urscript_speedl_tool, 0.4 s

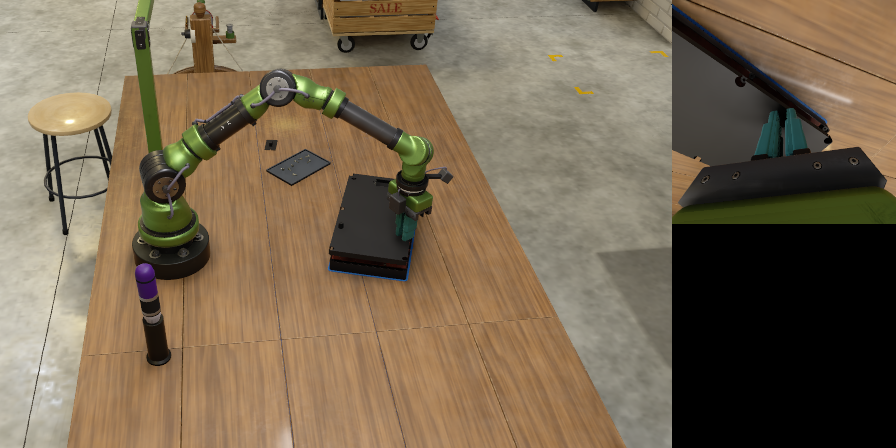R 187 1074 1374, -2 100 3, 61 4 -79, 11. Camera 1902, 2 61 79, 100 -3 0

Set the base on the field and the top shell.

speedl(in_tool([0.003, 0.006, 0.028, -0.05, 0.00, 0.00]), a=5)
rq_move(255)
